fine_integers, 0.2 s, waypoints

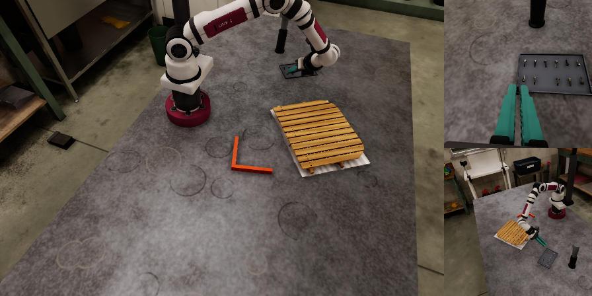R 319 329 54, -47 50 -73, 82 55 -15, 6. Camera 403 -648 745, -23 56 -79, 93 38 0
31945,32853,5383,-11924,-20856,-2789,615

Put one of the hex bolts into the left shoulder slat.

30987,27508,6419,-13097,-22439,-269,441
